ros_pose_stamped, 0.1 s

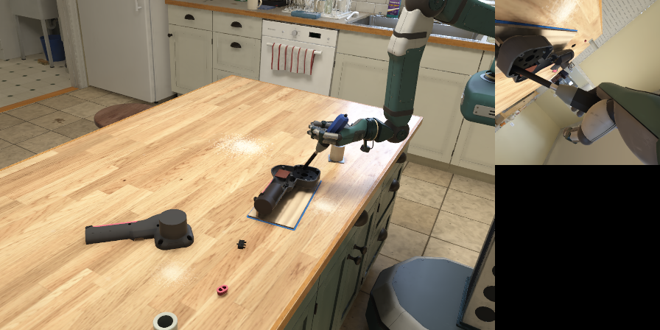R 487 363 181, 99 12 12, -12 99 -4, 33, tips 15 23 124, 24 72 125, 6 71 125. Base. Camera 85 1429 653, 44 -76 -47, -85 -52 4
pose: {position: {x: 0.4866, y: 0.3633, z: 0.1814}, orientation: {x: -0.053, y: 0.660, z: 0.030, w: 0.749}}
gripper: {position: 0.0334}
thumb: {thumb_x: 0.0154, thumb_y: 0.0229, thumb_z: 0.1244}
index: {index_x: 0.0239, index_y: 0.0716, index_z: 0.1253}
middle: {middle_x: 0.0060, middle_y: 0.0711, middle_z: 0.1254}
base: {forward: 0.0000, left: 0.0000, turn_left: 0.000}

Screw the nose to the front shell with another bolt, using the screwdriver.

pose: {position: {x: 0.4867, y: 0.3630, z: 0.1817}, orientation: {x: -0.053, y: 0.661, z: 0.030, w: 0.748}}
gripper: {position: 0.0255}
thumb: {thumb_x: 0.0154, thumb_y: 0.0269, thumb_z: 0.1244}
index: {index_x: 0.0239, index_y: 0.0666, index_z: 0.1253}
middle: {middle_x: 0.0060, middle_y: 0.0661, middle_z: 0.1254}
